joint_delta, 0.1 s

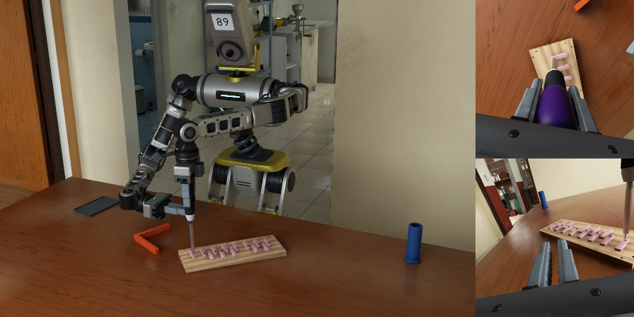R joints 28 15 -30 65 -66 76 -95, 457 1 92, -9 100 -5, 100 9 0, 10. L joints 95 11 -100 48 -81 87 -39, 588 107 202, 0 0 -100, -97 -26 0, 34. Torso joints 403. Base. Camera 1817 891 829, -84 -43 -33, -45 89 -2

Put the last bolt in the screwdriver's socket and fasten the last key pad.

R500500500501500500500501 L497500499500498496500490 B500500500
